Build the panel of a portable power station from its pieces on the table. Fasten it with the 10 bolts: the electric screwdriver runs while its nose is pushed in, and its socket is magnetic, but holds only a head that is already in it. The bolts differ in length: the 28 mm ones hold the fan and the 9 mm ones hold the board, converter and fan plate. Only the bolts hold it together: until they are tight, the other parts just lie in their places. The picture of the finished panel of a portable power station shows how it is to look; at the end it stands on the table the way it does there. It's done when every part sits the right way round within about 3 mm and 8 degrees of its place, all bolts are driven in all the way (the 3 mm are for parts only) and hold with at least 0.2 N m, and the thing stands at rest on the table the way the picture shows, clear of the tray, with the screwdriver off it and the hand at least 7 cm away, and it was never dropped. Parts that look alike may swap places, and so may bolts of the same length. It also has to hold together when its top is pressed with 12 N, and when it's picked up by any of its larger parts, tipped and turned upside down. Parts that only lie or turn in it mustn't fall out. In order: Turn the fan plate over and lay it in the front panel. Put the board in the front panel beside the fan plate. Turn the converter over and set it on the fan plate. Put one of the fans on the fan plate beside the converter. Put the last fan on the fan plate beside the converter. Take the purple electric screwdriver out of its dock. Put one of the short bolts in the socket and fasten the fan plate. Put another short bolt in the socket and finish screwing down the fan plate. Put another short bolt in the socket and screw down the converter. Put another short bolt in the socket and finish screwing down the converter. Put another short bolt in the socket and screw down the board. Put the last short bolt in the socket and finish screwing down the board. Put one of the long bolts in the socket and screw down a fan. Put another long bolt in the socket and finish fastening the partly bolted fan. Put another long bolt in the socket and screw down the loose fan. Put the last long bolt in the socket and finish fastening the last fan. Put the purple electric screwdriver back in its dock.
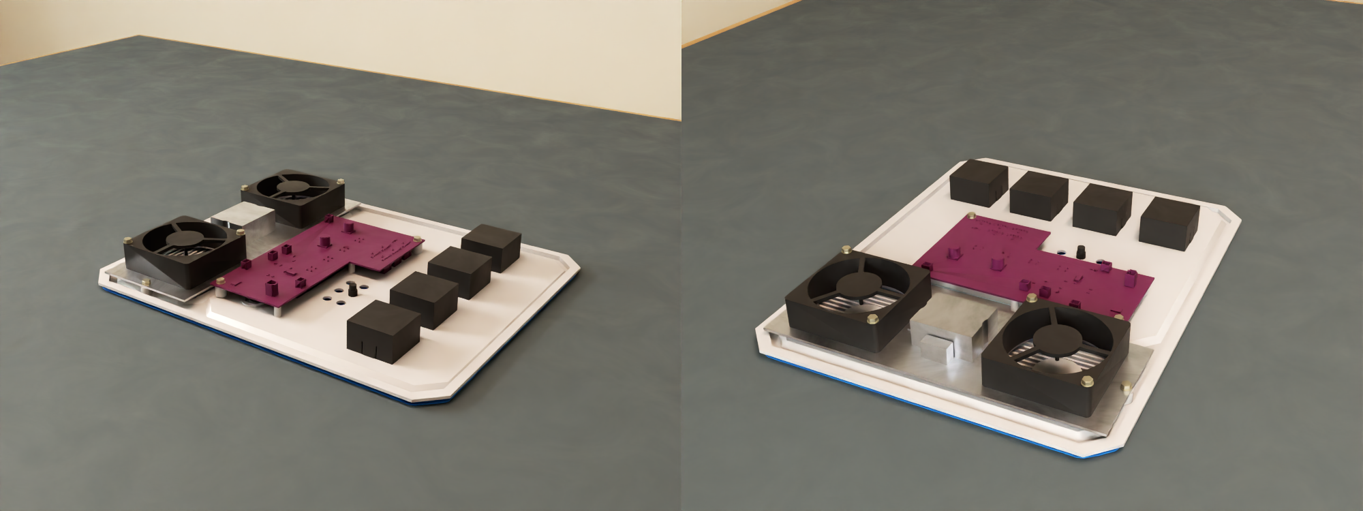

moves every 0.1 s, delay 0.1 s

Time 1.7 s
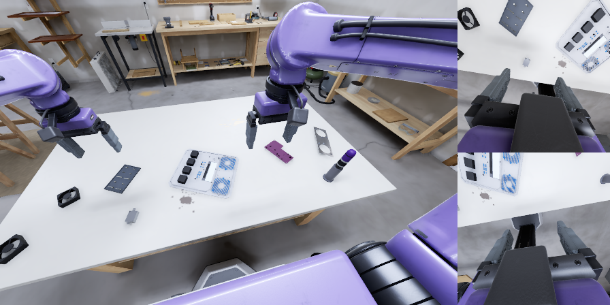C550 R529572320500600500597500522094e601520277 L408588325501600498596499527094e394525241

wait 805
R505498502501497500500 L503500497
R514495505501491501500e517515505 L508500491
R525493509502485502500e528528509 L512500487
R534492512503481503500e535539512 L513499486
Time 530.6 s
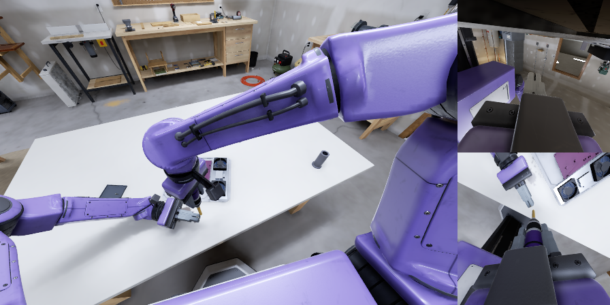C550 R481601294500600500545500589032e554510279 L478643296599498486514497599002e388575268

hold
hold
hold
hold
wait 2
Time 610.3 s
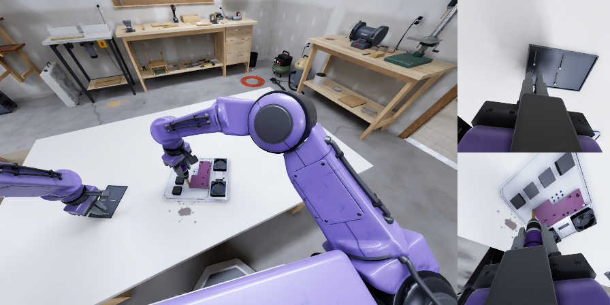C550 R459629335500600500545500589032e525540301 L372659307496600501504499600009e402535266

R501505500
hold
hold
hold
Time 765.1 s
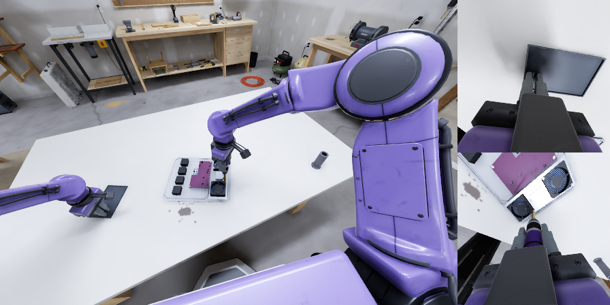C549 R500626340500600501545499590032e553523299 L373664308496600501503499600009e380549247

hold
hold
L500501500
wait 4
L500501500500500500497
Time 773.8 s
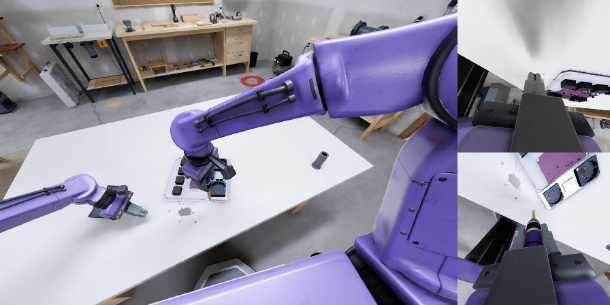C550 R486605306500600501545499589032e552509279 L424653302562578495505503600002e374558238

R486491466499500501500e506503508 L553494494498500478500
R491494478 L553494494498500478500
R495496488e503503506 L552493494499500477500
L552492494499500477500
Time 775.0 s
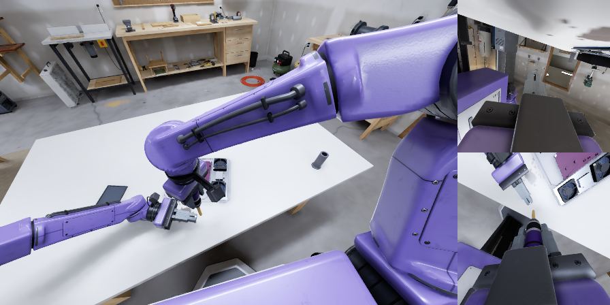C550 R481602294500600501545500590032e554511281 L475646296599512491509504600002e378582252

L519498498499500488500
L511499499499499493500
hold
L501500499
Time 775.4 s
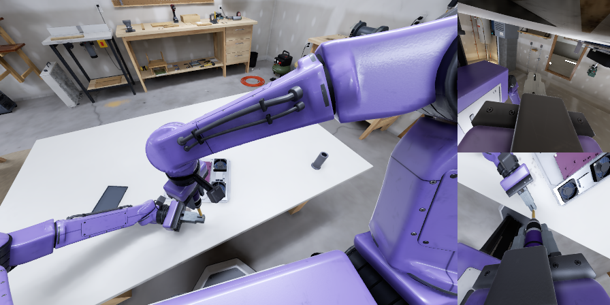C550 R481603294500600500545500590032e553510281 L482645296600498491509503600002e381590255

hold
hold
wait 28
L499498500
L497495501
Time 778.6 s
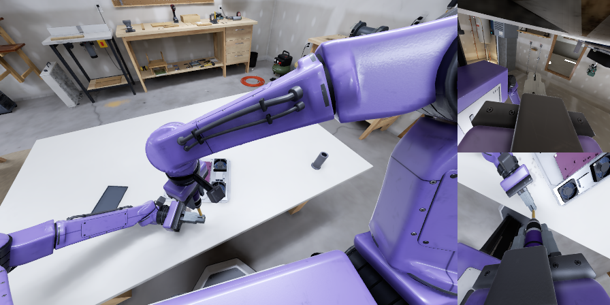C550 R481603294500600501545500590032e553510281 L482645296600498491509503600002e381590255

L496492501
L497492501
L498493500
L499495500
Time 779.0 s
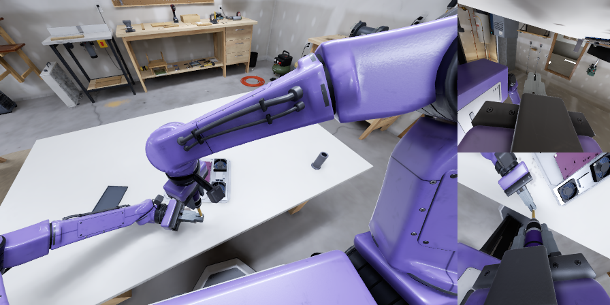C550 R481603294500600501545500590032e553510281 L481643296600498492509503600002e380589254

L500496499
hold
hold
L500500500
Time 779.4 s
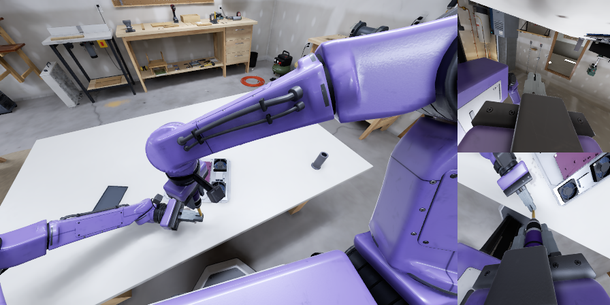C550 R481603294500600501545500590032e553510281 L480641296600498491509503600002e380588253

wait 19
L500499500500500500509
L500497500
L500496500
L500495500500500500509
L500494500
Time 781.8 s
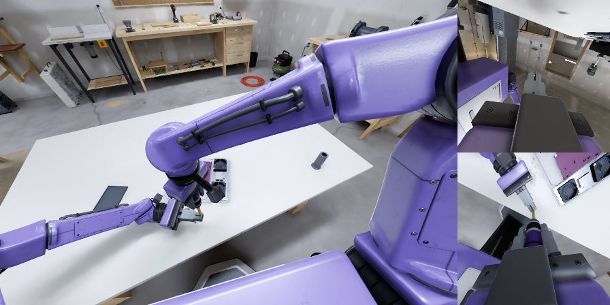C550 R481603294500600501545500590032e553510281 L480641296600498491509503600003e379588253

L500492500
L501491500
L501491499500501499509
hold
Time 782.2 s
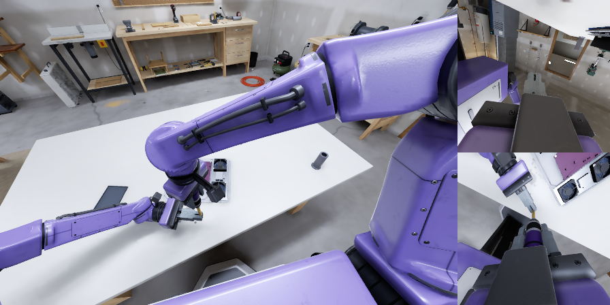C550 R480602294499600501545500590032e554510281 L480638296600499492509503600003e379586253

L500495500
L500497500
L500501500
L501504499
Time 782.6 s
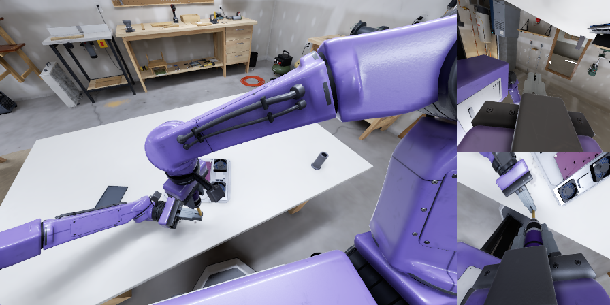C550 R480602294499600500544500590032e554510281 L480638296600498491509503599003e379586253

hold
hold
hold
hold
hold
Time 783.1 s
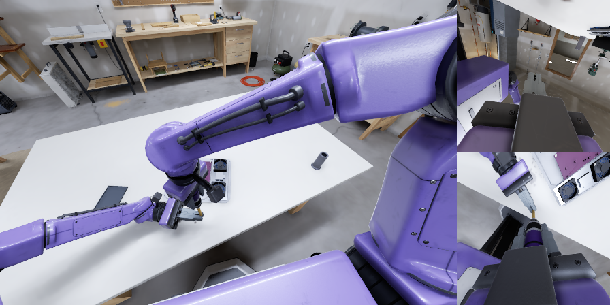C550 R481603294500600500545500590032e553510281 L481639296600498491509503599003e379587253

hold
L500500500
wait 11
L500500499500500500515
L500500499500500500507
hold
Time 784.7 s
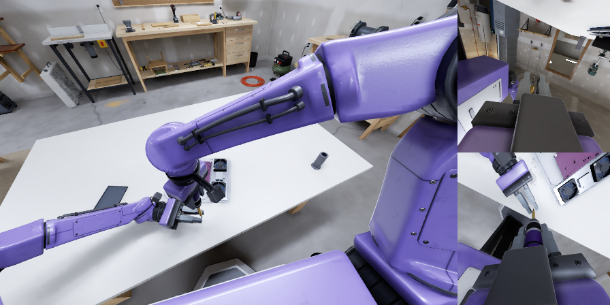C550 R481603294500600500545500590032e553510281 L481639296600498491509503599018e379587253

L500500500
hold
L499501501
L498503501
L493504501
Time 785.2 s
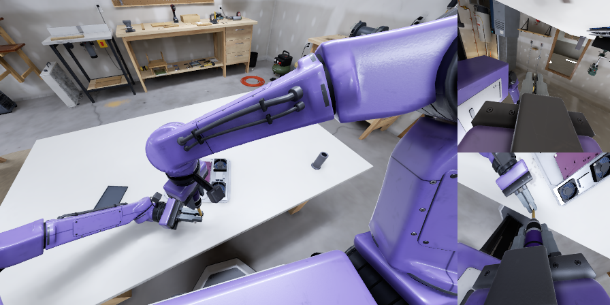C550 R481603294500600501545500590032e553510281 L480639296600498491509503600009e379587253

L488504501
R501501506 L482501502
R502503515 L477497502
R504507528 L468493501
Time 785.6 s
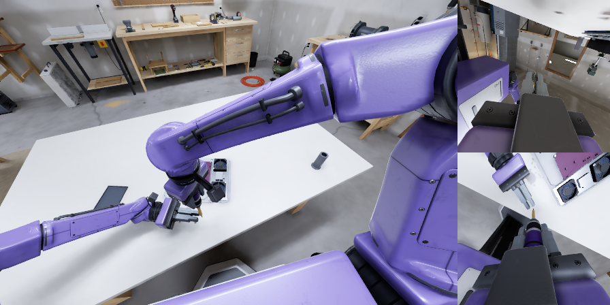C550 R481603295500600501545500590032e553511281 L476640297600498491509503600009e379587252

R506511539e502514518 L458491500e488492476
R507514548 L449491498500500500500
R507515552 L443491496
R506514549 L440490495
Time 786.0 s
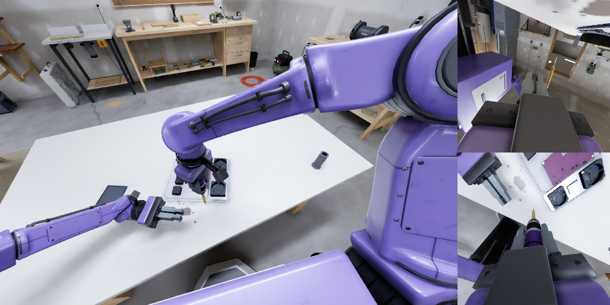C550 R482607309500600500544500590032e554514287 L461636296600498491509503600009e375583244

R506514543 L440489494
R505515530 L440489494
R503515518 L441490494
R501512507 L441491494
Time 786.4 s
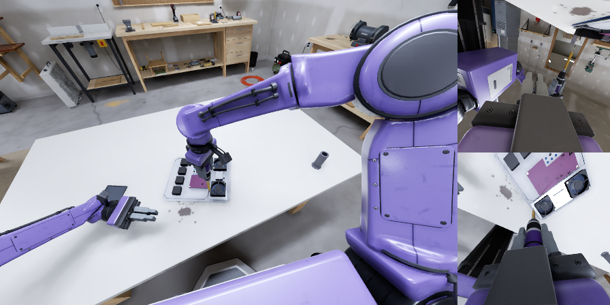C550 R484612323500600500545500590032e553519294 L439632294600498492508503600009e372580234

L441491494
L446492495
L455493496
L469495497
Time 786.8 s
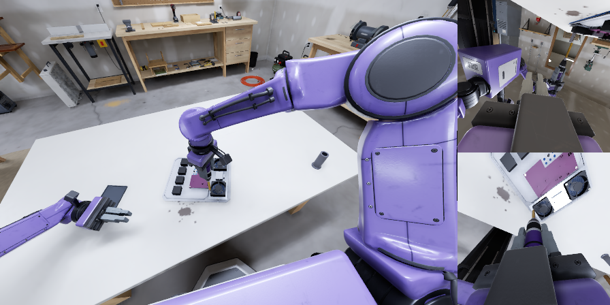C550 R484615324500600501544500590032e552521296 L419629292600498492508503600009e371578229

L481496498
L491498499
hold
hold
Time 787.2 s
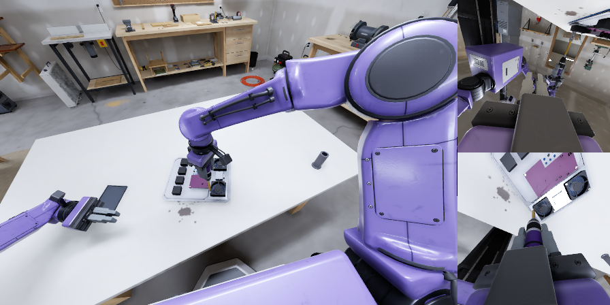C550 R484615324500600501544500590032e552521296 L412628292600498491509503600009e371578229

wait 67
R501502500
R501504500
R501506500
R500505500
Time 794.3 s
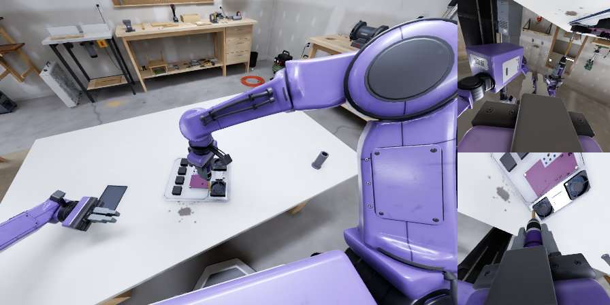C550 R485615324500600501545500590032e552521296 L412628292600498491509503600009e371578229

R500504499
R500502499
hold
hold
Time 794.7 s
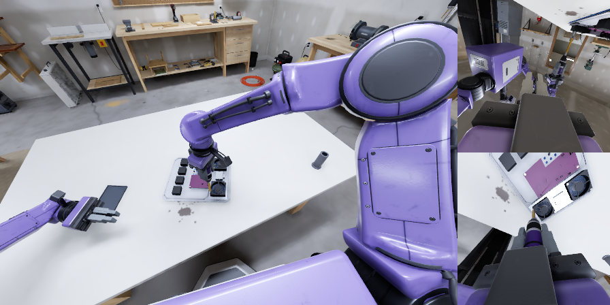C550 R484617324500600501545500590032e551521296 L412628292600498491509504600009e371578229

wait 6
R500500500
R500502500
R500504500
hold
hold
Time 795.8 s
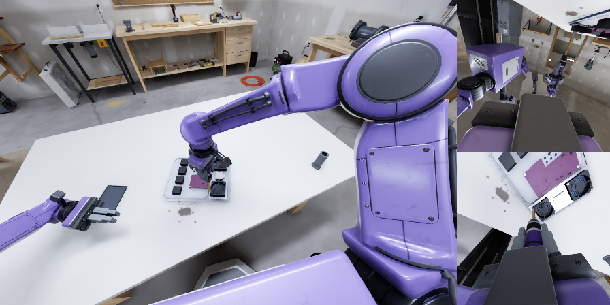C550 R484618324500600501545500590032e551522297 L412628292600498491509503600009e371578229

hold
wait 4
R501500500
R501502500
R501503500
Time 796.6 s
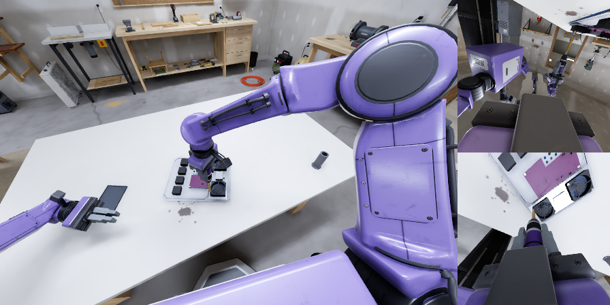C550 R484619324500600501545500590032e551522297 L412628292600498491509503600009e371578229

R500504500
R500504499
R500505499
R500505499
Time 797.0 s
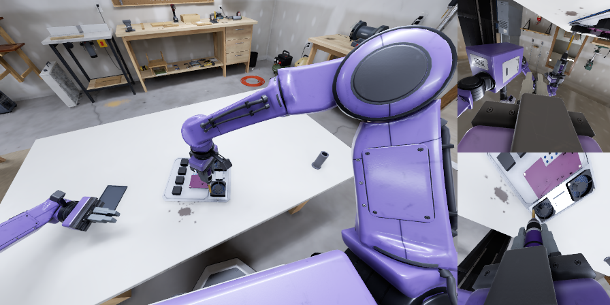C550 R484621324500600500545500590032e550522297 L412628292600498491509504600009e371578229

R500506500
R501506500
R501506500
R501505500
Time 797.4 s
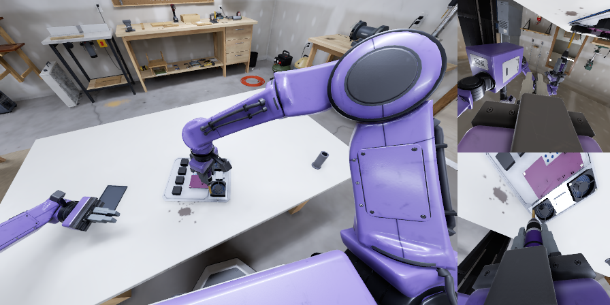C550 R484623324500600500544500590032e549523298 L412628292600498491509504600009e371578229

R500505500
R500506500
R500504500
hold
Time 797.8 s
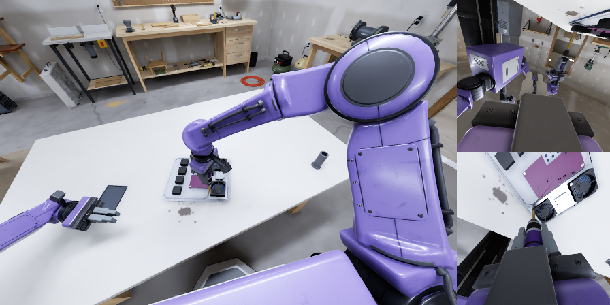C550 R484624325500600501545500590032e548524298 L412628292600498491509503600009e371578230

hold
hold
hold
hold
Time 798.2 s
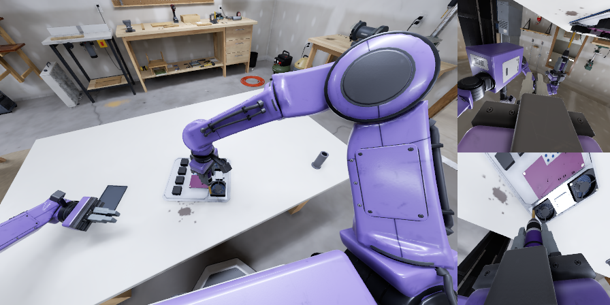C550 R484624325500600501545500590032e548523298 L412628292600498491509503600009e371578230

hold
R501503500
R501504500
hold
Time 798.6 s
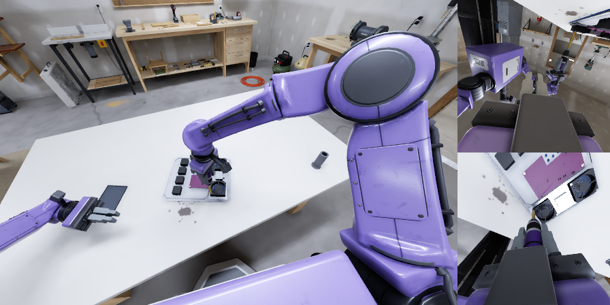C550 R484624324500600501545500590032e548523298 L412628292600498491509503600009e371578229

hold
hold
R500504500
hold
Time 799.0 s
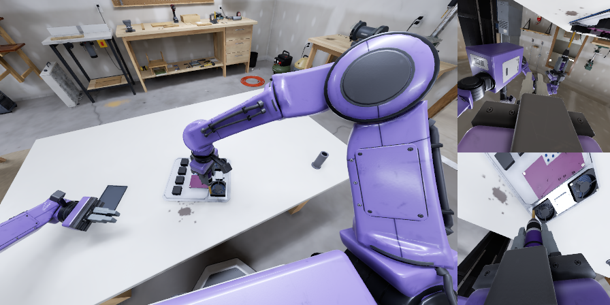C550 R484624325500600501545500590032e548524298 L412628292600498491509503600009e371578230

hold
hold
R500504500
hold
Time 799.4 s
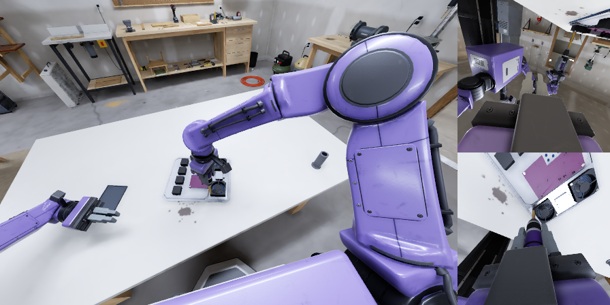C550 R484625325500600501545500590032e548524298 L412628292600498491509503600009e371578230

hold
R501504500
hold
hold
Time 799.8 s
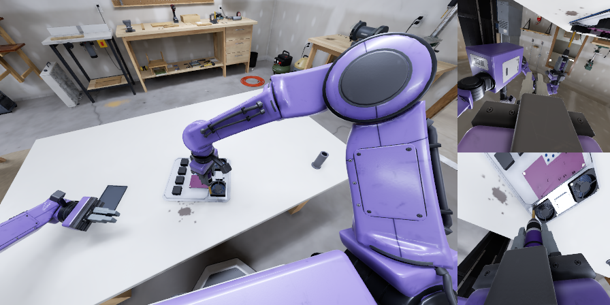C550 R484625325500600501545500590032e548524299 L412628292600498491509503600009e371578230

R500504500
hold
R500505500
hold
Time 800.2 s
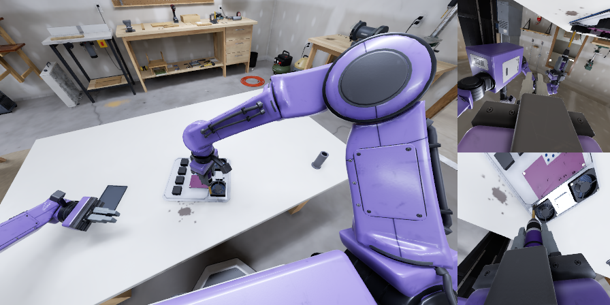C550 R484625325500600501545500590032e548524299 L412628292600498491509503600009e371578230

hold
hold
hold
hold
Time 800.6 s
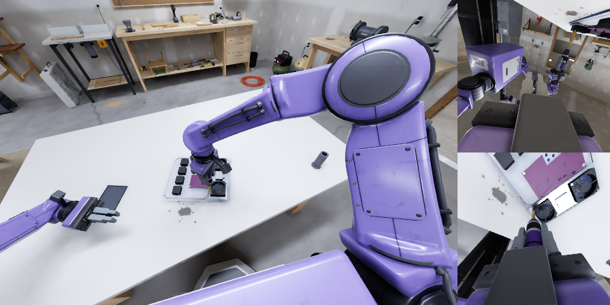C550 R484625325500600501544500590032e548524299 L412628292600498491509503600009e371578230

R500505500
hold
hold
hold
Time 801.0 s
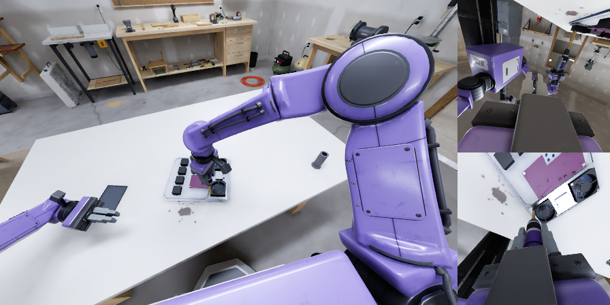C549 R484625325500600501544500590032e548524299 L412628292600498491509503600009e371578230

L500500501
hold
hold
hold
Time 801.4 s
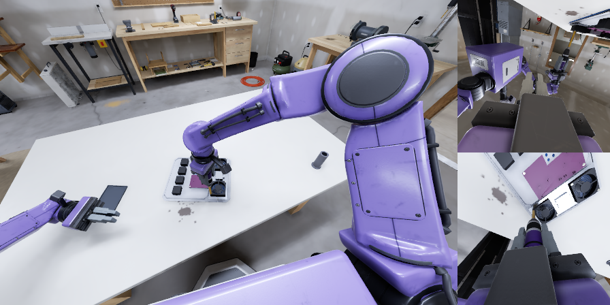C550 R484625325500600501545500590032e548524299 L412628292600498491509503600009e371578230

hold
hold
hold
R501505500
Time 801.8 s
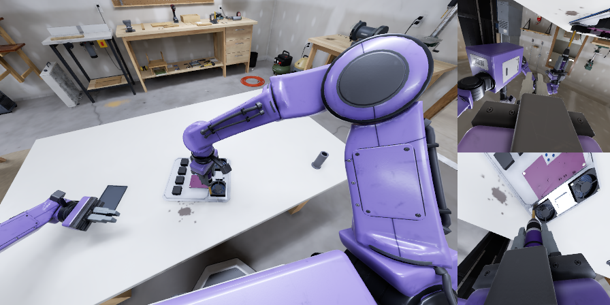C550 R484625325500600501545500590032e548524299 L412628292600498491509503600009e371578230

hold
hold
R500504500
hold
